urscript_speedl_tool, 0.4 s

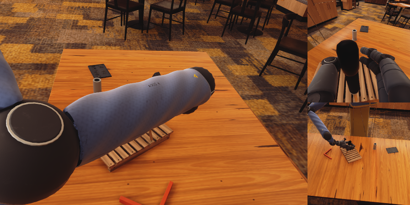R 2 523 760, -49 48 73, 83 0 56, 7, tips 0 -16 177, 15 13 178, -15 13 178. Base. Camera 708, 6 58 81, 100 -10 0

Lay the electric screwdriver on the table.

speedl(in_tool([-0.009, 0.000, 0.053, 0.00, -0.31, 0.00]), a=5)
rq_move(244)
set_thumb([0.000, 0.000, 0.000])
set_index([0.000, 0.000, 0.000])
set_middle([0.000, 0.000, 0.000])
set_base([0.000, 0.000, 0.000])
